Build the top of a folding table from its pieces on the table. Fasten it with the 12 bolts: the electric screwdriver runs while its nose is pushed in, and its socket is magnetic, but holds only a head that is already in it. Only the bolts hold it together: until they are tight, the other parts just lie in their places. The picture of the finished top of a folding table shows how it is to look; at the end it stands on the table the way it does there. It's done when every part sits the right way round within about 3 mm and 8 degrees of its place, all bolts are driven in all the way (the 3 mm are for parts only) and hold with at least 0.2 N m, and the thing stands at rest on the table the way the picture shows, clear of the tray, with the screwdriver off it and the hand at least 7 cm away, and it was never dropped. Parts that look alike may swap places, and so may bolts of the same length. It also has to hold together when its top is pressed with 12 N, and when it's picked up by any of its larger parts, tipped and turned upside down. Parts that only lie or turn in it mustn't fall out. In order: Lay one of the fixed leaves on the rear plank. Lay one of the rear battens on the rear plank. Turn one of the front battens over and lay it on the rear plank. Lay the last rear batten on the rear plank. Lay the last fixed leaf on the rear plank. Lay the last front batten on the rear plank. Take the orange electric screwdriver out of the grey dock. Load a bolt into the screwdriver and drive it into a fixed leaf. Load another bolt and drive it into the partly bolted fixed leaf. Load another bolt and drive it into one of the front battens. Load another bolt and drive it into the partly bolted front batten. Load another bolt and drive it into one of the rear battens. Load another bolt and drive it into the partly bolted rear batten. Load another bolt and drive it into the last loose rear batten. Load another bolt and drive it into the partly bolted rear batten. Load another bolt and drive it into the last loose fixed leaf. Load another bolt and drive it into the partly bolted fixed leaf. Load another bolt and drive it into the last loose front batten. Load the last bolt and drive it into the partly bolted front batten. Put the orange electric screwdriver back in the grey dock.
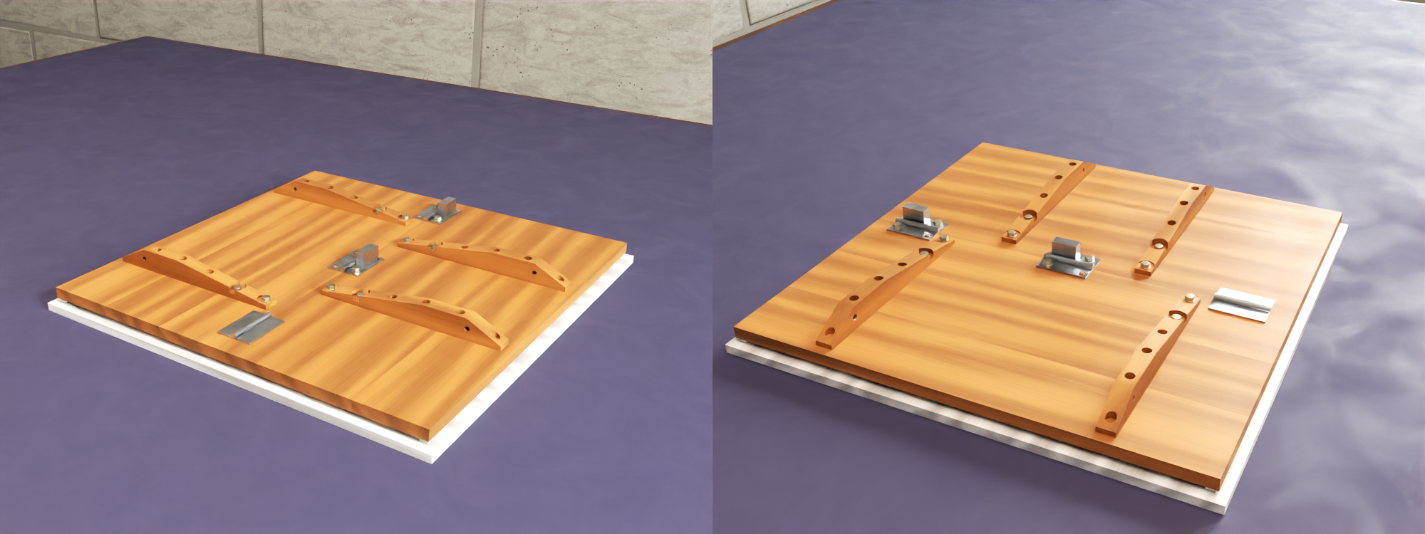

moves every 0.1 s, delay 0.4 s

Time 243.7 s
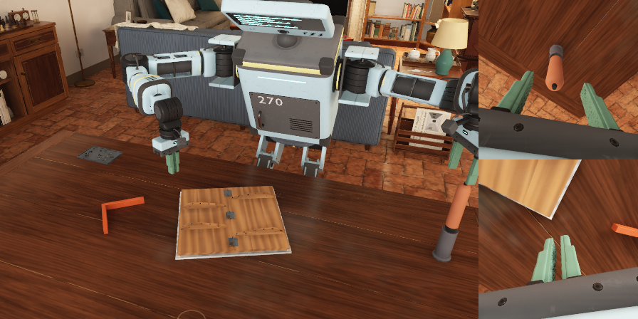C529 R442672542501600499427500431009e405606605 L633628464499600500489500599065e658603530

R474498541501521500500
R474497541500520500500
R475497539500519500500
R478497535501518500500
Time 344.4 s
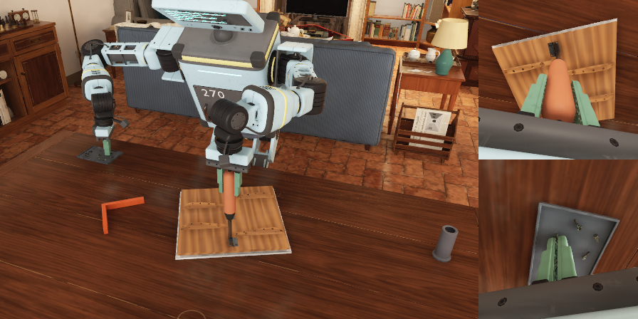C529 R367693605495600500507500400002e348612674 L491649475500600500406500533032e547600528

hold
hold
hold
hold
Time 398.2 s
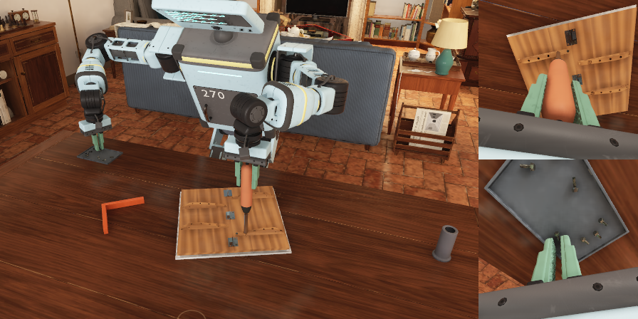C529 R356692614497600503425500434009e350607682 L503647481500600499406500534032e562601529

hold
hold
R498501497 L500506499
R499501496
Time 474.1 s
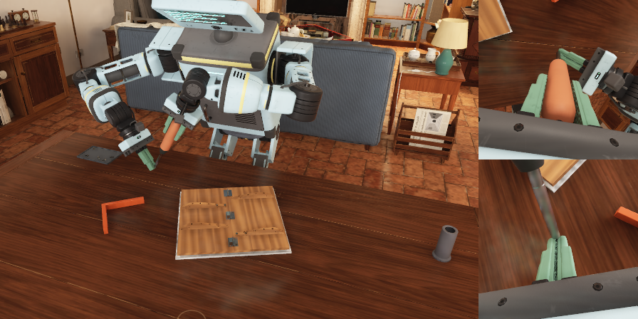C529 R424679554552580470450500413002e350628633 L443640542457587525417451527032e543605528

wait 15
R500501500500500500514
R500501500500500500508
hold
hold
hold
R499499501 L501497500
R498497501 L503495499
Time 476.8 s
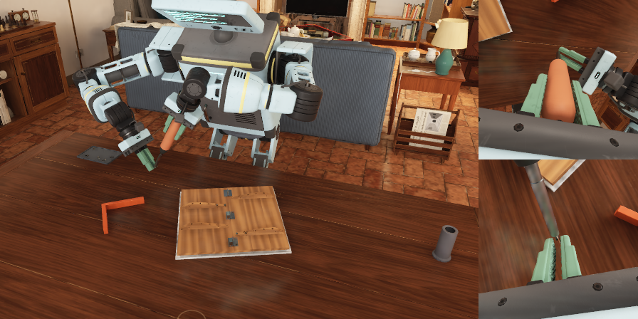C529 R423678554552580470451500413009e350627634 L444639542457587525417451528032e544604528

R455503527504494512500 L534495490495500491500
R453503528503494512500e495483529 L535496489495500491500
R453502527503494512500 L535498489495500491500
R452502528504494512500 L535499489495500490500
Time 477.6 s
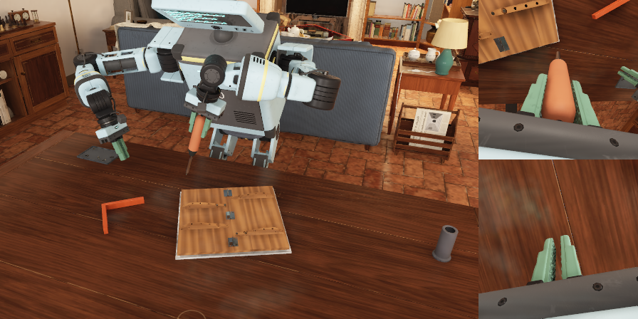C529 R390679574530593481464493407009e345616657 L469635533477597512409474532032e558596529

R453503528506494511500 L528507492496500492500
R455502526505494511500 L521508493496500494500
R459504525504495510500e503498517 L513511496498500496500
R468506520504496508500 L506510498499500498500e504503501
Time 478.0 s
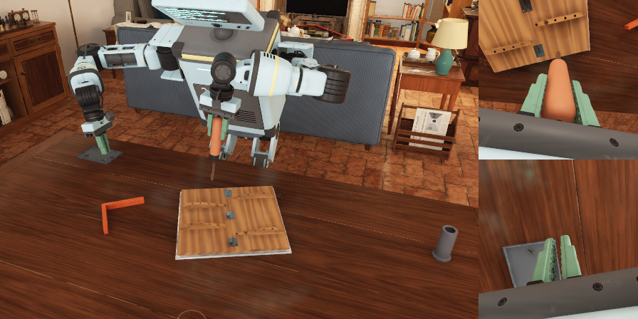C529 R369680587514598490474494404009e346611668 L484635528492600504406491533032e565593531

R477508513503497506500e501500506 L502507500
R487507506 L500501500e501499500
R495507502
R500507501501500500500
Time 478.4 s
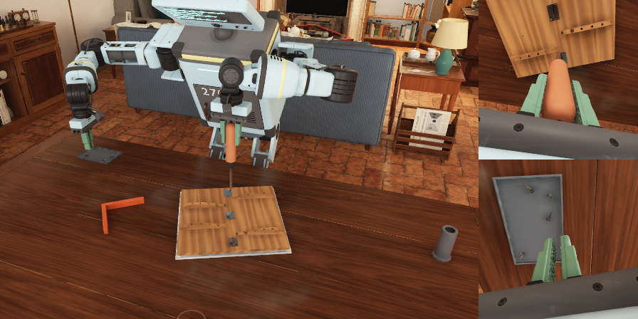C529 R351681597501600497482497402009e347610674 L492639526500600500406500534032e568594532

hold
hold
hold
hold
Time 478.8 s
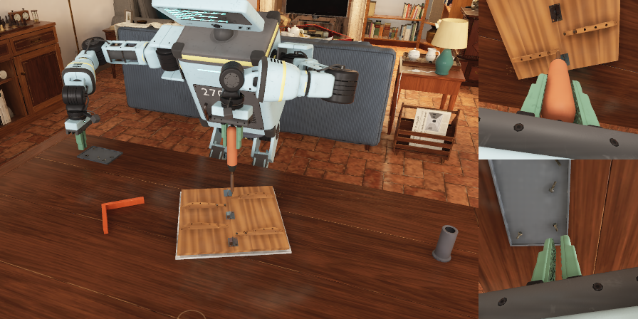C529 R345685601496600500484499401009e348609676 L492641526500600499406500534032e569594532

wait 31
L500501500
L500503500
L500504500
L500504500
L500504500
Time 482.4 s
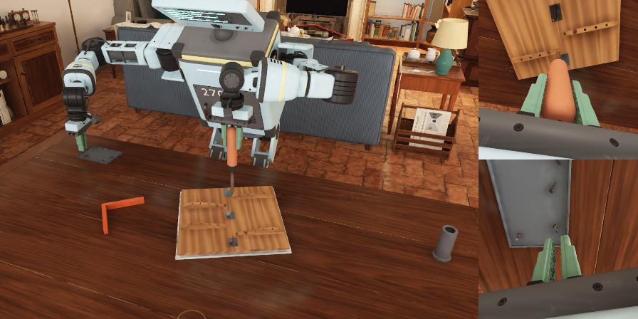C529 R345685601496600500484500401009e348609675 L492641526500600499406500534032e569594532

L500503500
L500502500
L500502500
hold
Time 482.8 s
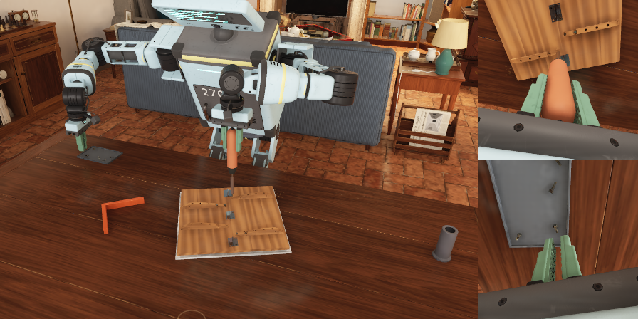C529 R345685601496600500484500401009e348609675 L492644526500600499406500534032e569596531

hold
hold
hold
hold
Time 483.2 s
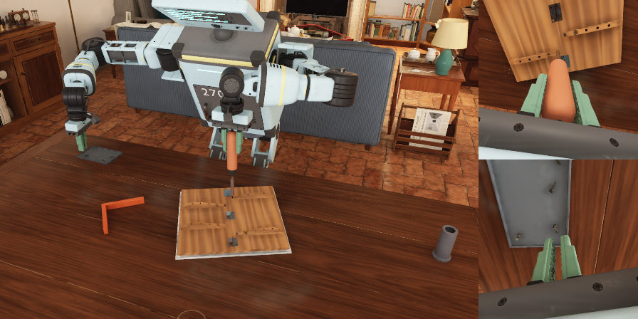C529 R345685601496600500484500401009e348609675 L492645526500600499406500534032e569596531

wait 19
R500502500 L500502500
R500505500 L500504500
R501508501 L500505500
R501509501501501500500 L500506500
R500509500 L500507500
R500509500 L500507500
R500508500 L500507500
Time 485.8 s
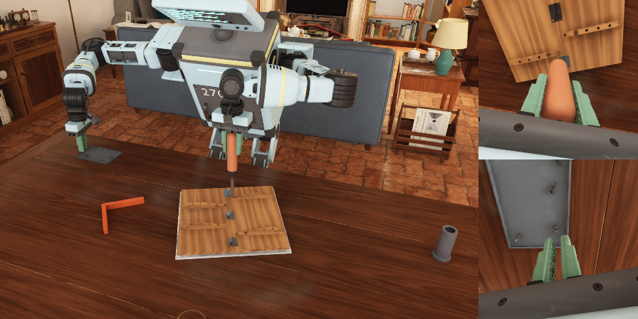C529 R345687601496600500484500401009e348610675 L492646526500600499406500534032e569597531

R500506500
hold
R500502499
R500501499500500500503
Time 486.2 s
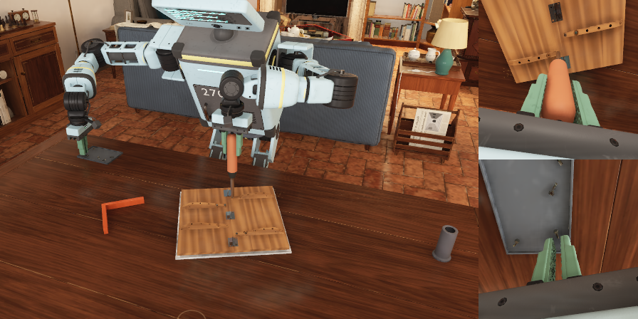C529 R345690602496600501484500401009e347611674 L492647526500600499406501534032e569597531

R500501499500500500503
R499501498500500500495
L500506499
R501500500
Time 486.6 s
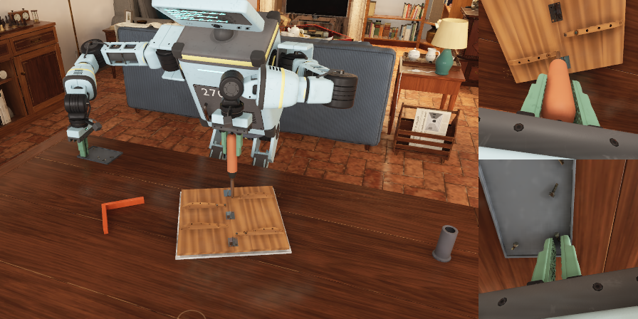C529 R345692602496600501484500401009e347611673 L492647526500600499406501534032e569597531

R503500501
R504500503 L500506500
R504500503
R504500502500500500506
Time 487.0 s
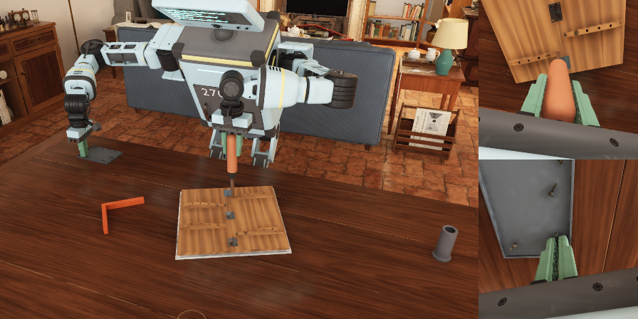C529 R345692601496600501483501401004e347611673 L492647526500600499406501534032e569597531

hold
hold
R500500500
hold
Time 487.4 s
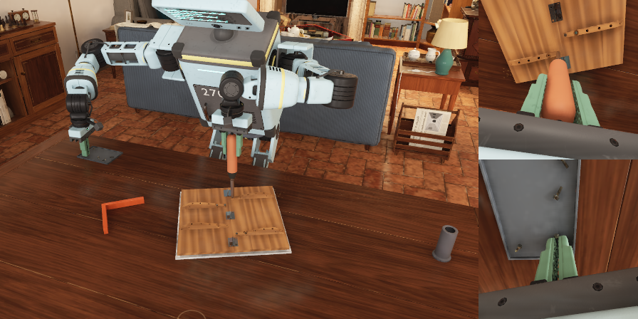C529 R347692603496600501483500401004e348611674 L492648526500600499406501534032e569598531

R499500500
R497500500 L500506500
R497501500
R498502500
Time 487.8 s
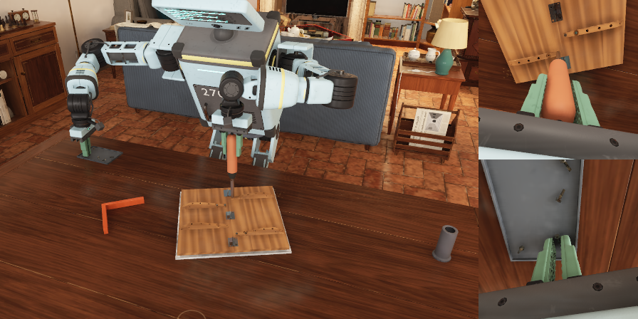C529 R347692603496600501483500401010e348611674 L492648526500600499406501534032e569598531

hold
R500502499
hold
R500501500500500500491
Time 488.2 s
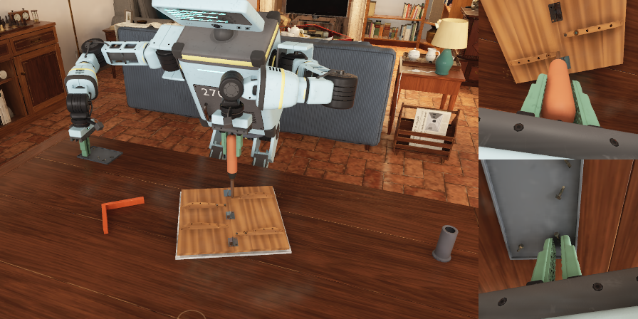C529 R346692603496600501484500401010e348610675 L492648526500600499406501534032e569598531

hold
hold
hold
hold
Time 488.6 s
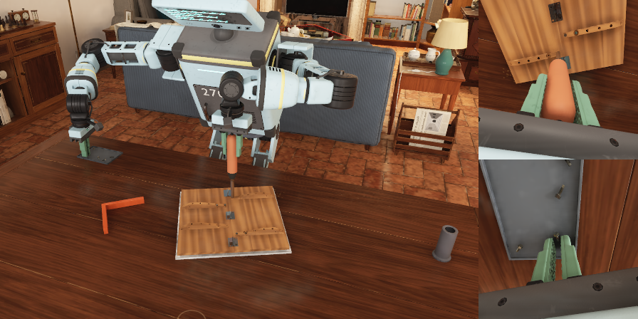C529 R346693603496600501483500401009e348611674 L492648526500600499406501534032e569598531

L500505500
hold
hold
L500505500
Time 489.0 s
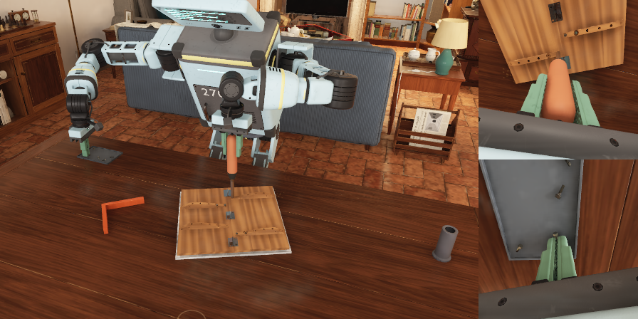C529 R346693603496600501484500401002e348611674 L492648526500600499406501534032e569598531

hold
hold
L500505500
hold
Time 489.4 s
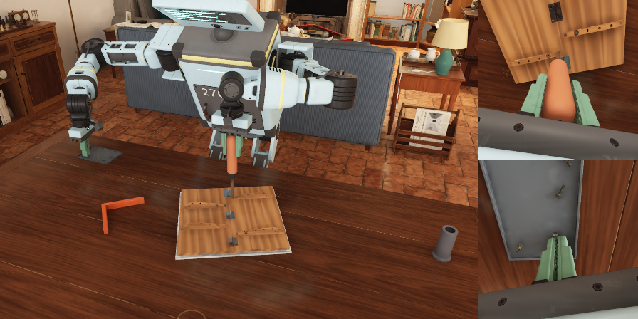C529 R346693603496600501484500401002e348611675 L492648526500600499406501534032e569598531

hold
L500506500
hold
hold
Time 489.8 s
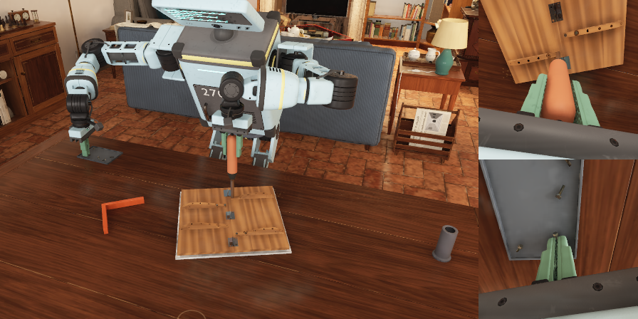C529 R346693603496600501483500401002e348611675 L492648526500600499406501534032e569598531

R500501499
hold
hold
hold
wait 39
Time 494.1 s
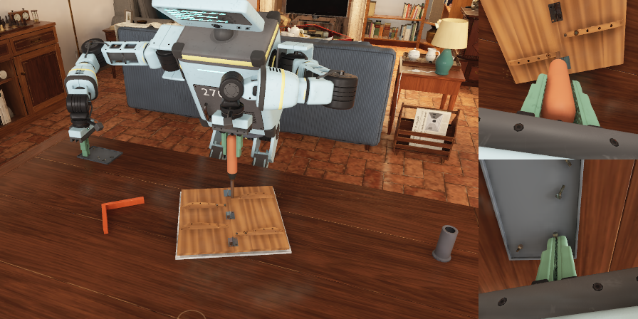C529 R346693603496600501483500401002e348611674 L492648526500600499406501534032e569598531

hold
hold
hold
hold
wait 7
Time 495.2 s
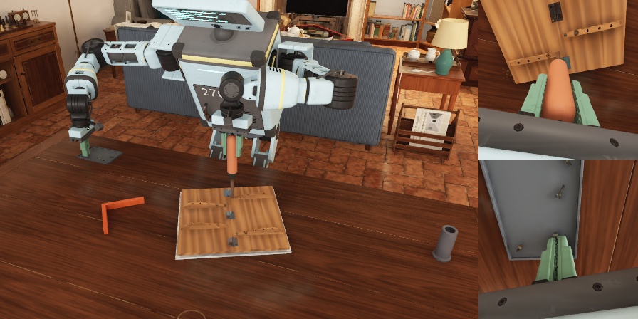C529 R346693603496600501483500401002e348611674 L492648526500600499406501534032e569598531

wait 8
R500498499 L500503500
R501494499 L500500500
R504490497499501499500 L500493500
R509487494498502498500 L498487501500502501500
R518488488497502495500 L493481503501506503500
R528490482496503492500 L486480505502510504500
R536493477495504489500 L478484507503515506500
R542496474494505488500 L472487508503520509500
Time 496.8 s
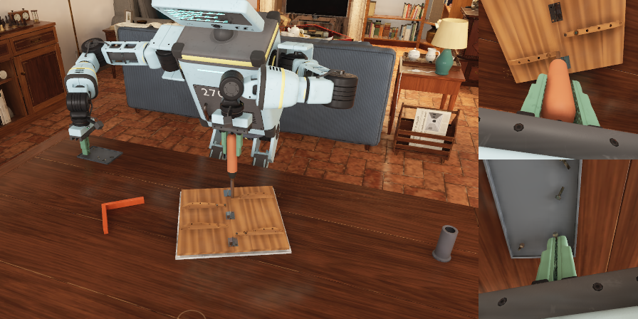C529 R347690602497600500482500402002e348610675 L492646526500600499406500534032e569597531

R545497474494506487500 L468490509503522511500e486502497
R544496474494506487500e498507483 L468491510502523512500
R543496473494505487500 L467492510501524512500e485505496
R545497473495505486500e498513480 L467495511501524512500
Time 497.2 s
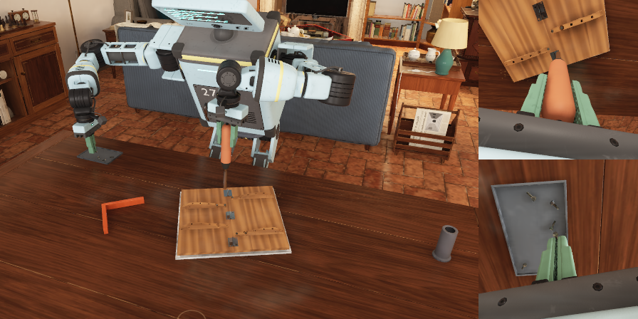C529 R361685594510599493477496403002e347612670 L484639528493600504414492551032e564596530

R543493472495506486500 L466489510499523514500
R543495472495505487500 L466493511499522514500
R544498473496505487500 L467497511498521514500
R544496472496505486500 L467496510497520514500
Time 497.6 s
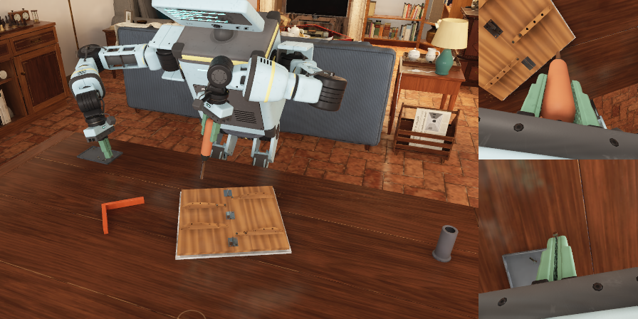C529 R378685583525596485469493405002e346616664 L472637532480597511437478574032e559598529

R544496472495505486500 L471500510497517512500
R543496473496504486500e504512475 L477504509498513510500
R540496476496504487500 L484508506499508506500
R534496479497504489500 L489510504500503503500
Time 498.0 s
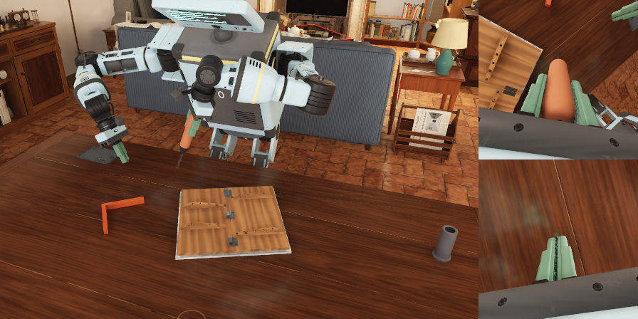C529 R400682569544586475459494409002e346621651 L455633538463591520476470592032e549602528

R525497485498502492500 L493508503500501501500
R515498491499501495500 L497505502
R507499496499501498500
hold
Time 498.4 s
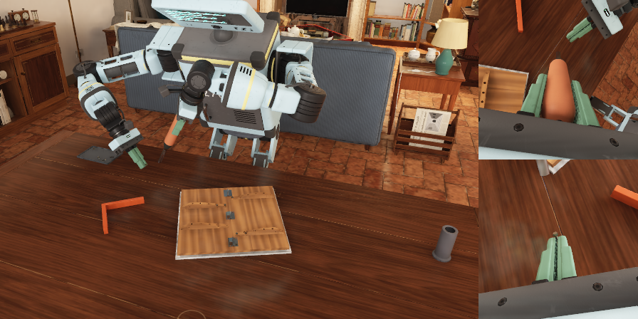C529 R418680557559574467452498412002e348627641 L446635541457587524495471596032e544607528

hold
hold
L500499500
R500499500
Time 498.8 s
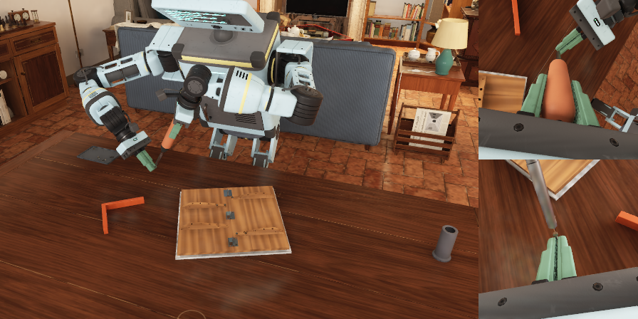C529 R424679554563569464450500413002e349629638 L445638542456587524496471596032e543608528

hold
hold
hold
hold
hold
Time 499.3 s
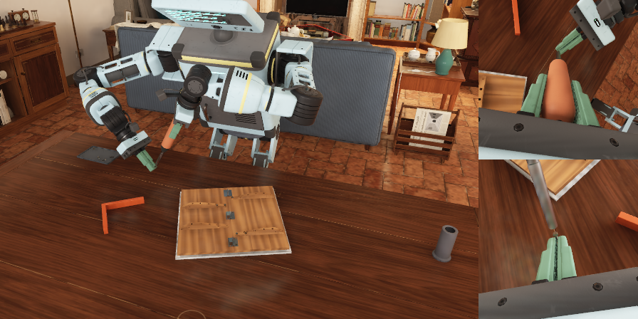C529 R424679554563569464451500413002e349629638 L445638542456587524496471596032e543608528

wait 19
L499500501
L498502501
L498503502
L498503502
L498502501
L499501500
L499500500502495499500
R500500500 L500500501506488497500
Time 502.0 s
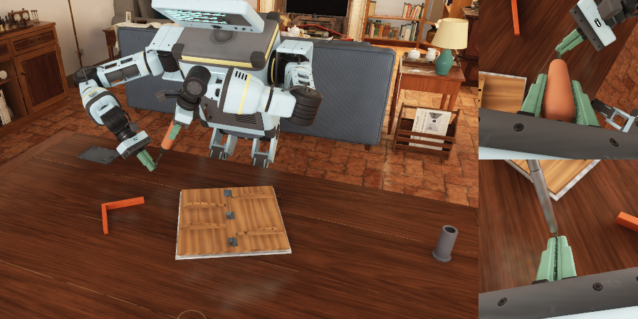C529 R424679554563569464451500413002e349629638 L444639542456587524496471596032e543608528

L500500501508485496500
L500500500508485496500
L499500500508485496500
L499499500508484496500
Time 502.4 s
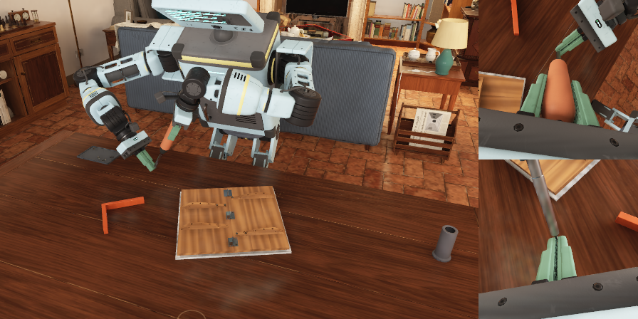C529 R424679554562569464450500413002e349629638 L443640542457587524493470595032e542608528

L500499501508484496500
L500500501508484496500
L500500500508485496500
L500500500508485496500
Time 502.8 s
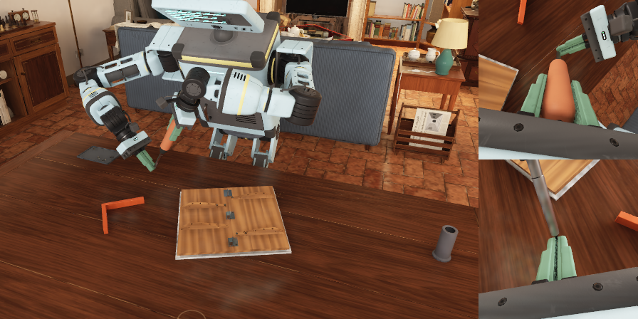C529 R424679554562570464451500413002e349629638 L443640542457587524469460586032e542608528

L500499500508484496500
L500499500508484496500
L500499500508485496500
L500499500508485496500
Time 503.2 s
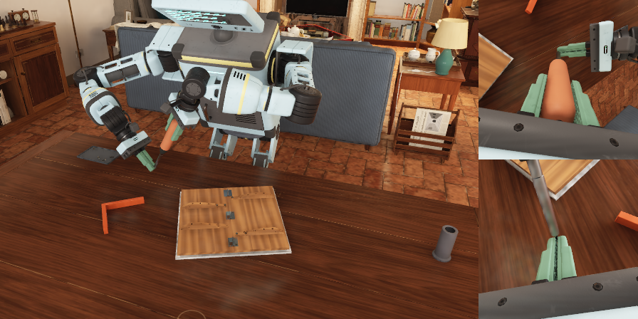C529 R424679554562569464451500413002e349629638 L443640542457587524444453568032e543607528

L500499500508484496500
L500499500508485496500
L500499500505490497500
L500499500502496499500
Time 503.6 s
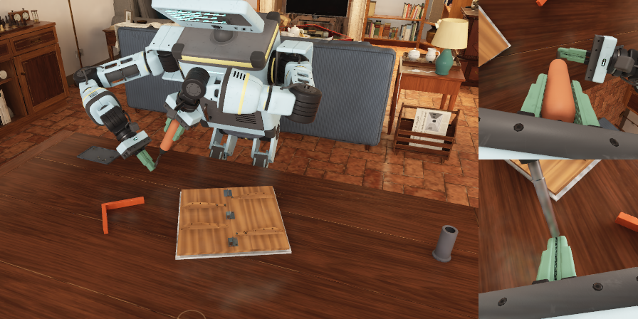C529 R424679554563569464451500413001e349629638 L443640543457587524427450547032e543606528

hold
hold
hold
hold
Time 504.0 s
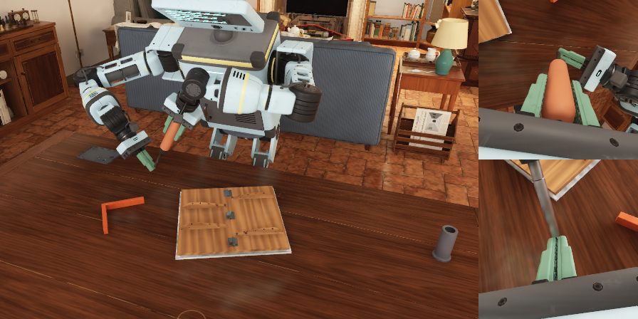C529 R424679554563569464451500413002e349629638 L443640543457587524417451528032e543605528

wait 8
L500499500500499500500
hold
hold
hold
hold
hold
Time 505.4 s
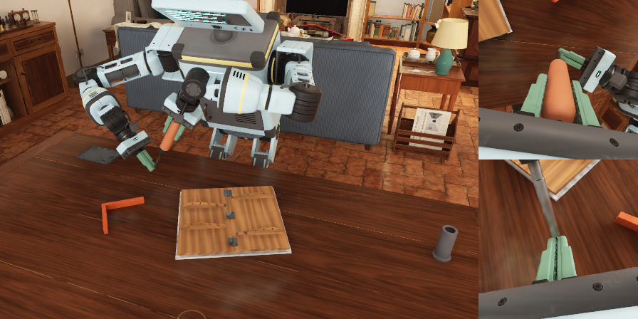C529 R424679554563569464450500413002e349629638 L443640543457587524417451527032e543605528

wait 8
R500501500500500500514
R500501500500500500508
hold
hold
L501498500
R499499501 L502497500
R497498502 L503495499
